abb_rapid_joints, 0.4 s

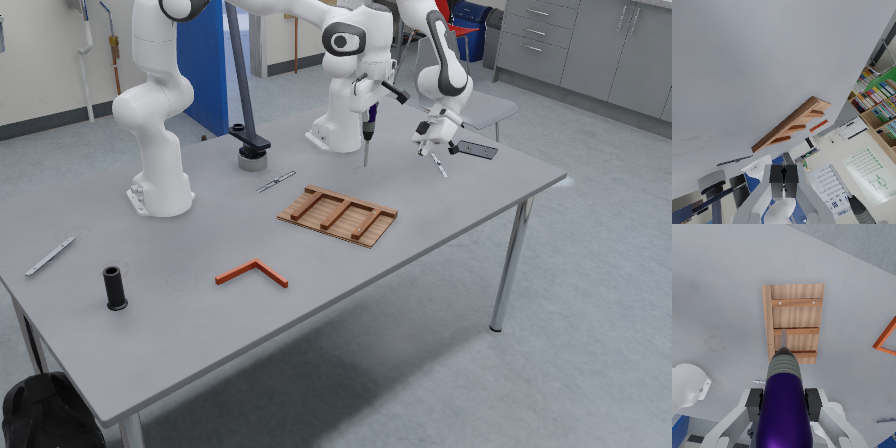R joints 18 9 28 108 -4 65 27, 486 55 340, 1 1 -100, 34 -94 -1, 35. L joints -28 5 15 151 64 52 -7, 456 344 129, 10 -72 -69, 83 -31 46, 2. Camera 1582 -1088 986, -61 58 -54, 67 74 4
T_ROB_R: MoveAbsJ [17.5,8.6,28.2,107.6,-4.2,64.8,27.3], vmax, fine, tool0;
T_ROB_R: g_MoveTo 34.8;
T_ROB_L: MoveAbsJ [-27.6,5.2,15.0,150.5,64.2,51.9,-7.0], vmax, fine, tool0;
T_ROB_L: g_MoveTo 1.9;

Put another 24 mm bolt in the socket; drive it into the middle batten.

T_ROB_R: MoveAbsJ [17.5,8.6,28.2,107.5,-4.2,64.9,27.2], vmax, fine, tool0;
T_ROB_R: g_MoveTo 0.3;
T_ROB_L: MoveAbsJ [-24.4,11.0,21.1,148.5,76.0,59.4,1.3], vmax, fine, tool0;
T_ROB_L: g_MoveTo 0.0;
